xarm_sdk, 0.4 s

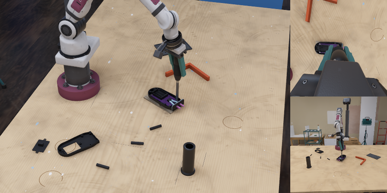R 410 -3 159, 14 23 -96, 85 -53 0, 32. Camera 686 -1460 1160, -21 77 -60, 96 26 -1
arm.set_servo_cartesian([410.2, -3.3, 158.8, -179.8, -15.4, 58.2])
arm.set_gripper_position(340)

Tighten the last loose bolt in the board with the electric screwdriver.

arm.set_servo_cartesian([412.8, -0.4, 157.1, -179.9, -15.1, 58.3])
arm.set_gripper_position(5)
